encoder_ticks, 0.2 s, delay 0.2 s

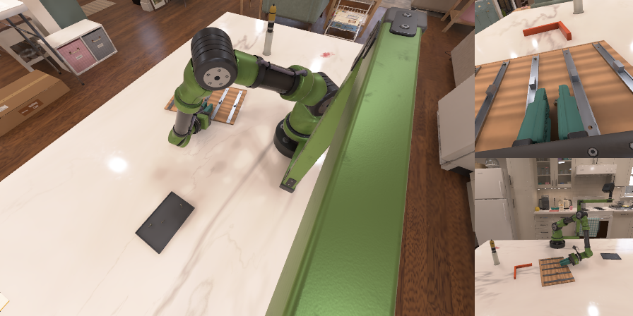R joints -48 58 -16 102 -77 89 -52, 377 31 26, 17 -95 -27, -98 -18 0, 15. Camera 12 442 530, 24 -44 -87, -88 -48 0
1498,2710,1861,3208,1170,3056,1454,15

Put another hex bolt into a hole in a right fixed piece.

1499,2709,1860,3210,1169,3053,1456,8
